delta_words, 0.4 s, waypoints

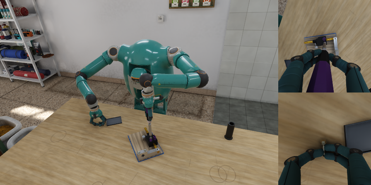R -372 907 1037, 4 100 0, 100 -4 4, 0, tips 0 -10 129, 12 7 130, -12 6 130. L 0 669 809, 1 100 2, 12 2 -99, 16, tips 0 16 145, 12 -15 146, -12 -19 146. Base. Camera 906, -5 53 85, 100 9 0

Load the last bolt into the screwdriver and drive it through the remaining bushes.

R right 3 up 18 near 3 tipaway 2 cw 2 open 1t500504498i500497499m500496498 L left 26 up 9 away 9 cw 4 close 15t500471485i500524488m500524490
